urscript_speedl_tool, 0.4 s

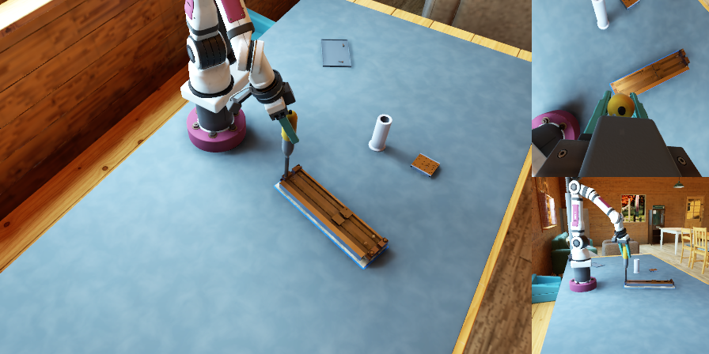R 61 745 701, 37 93 7, 17 0 -99, 34. Camera 946, 0 80 61, 100 0 0

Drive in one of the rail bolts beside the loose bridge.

speedl(in_tool([0.088, 0.113, -0.024, -0.19, 0.00, 0.44]), a=5)
rq_move(177)
